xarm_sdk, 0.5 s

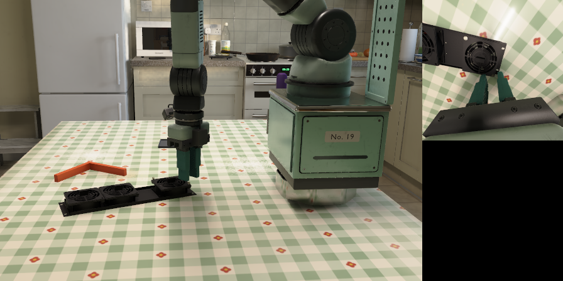R 315 6 55, 0 0 -100, -73 -69 0, 24. Camera 362 1009 400, -10 -96 -25, -100 10 1
arm.set_servo_cartesian([315.2, 6.0, 54.7, -179.9, 0.1, -46.6])
arm.set_gripper_position(216)

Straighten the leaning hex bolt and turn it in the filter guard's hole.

arm.set_servo_cartesian([314.9, 4.5, 48.8, -178.1, 2.8, -46.6])
arm.set_gripper_position(107)
